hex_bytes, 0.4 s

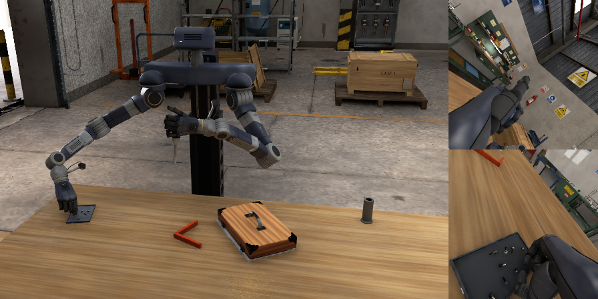R -647 932 1713, 3 100 -4, 54 -5 -84, 3, tips 17 34 106, 18 60 108, 7 43 74, -10 40 66, -21 39 59. L -243 514 1728, -92 -17 35, 33 13 93, 0, tips 64 -96 79, 22 -43 79, 5 -40 77, -11 -39 76, -29 -48 77. Base. Camera 946, 0 35 93, 100 1 0

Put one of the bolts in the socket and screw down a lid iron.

8067FE8B3800800800F6E800800800800800800800800800800800800800800800800800800800800800FFF800800800800800800800800800800800800800800800800800800
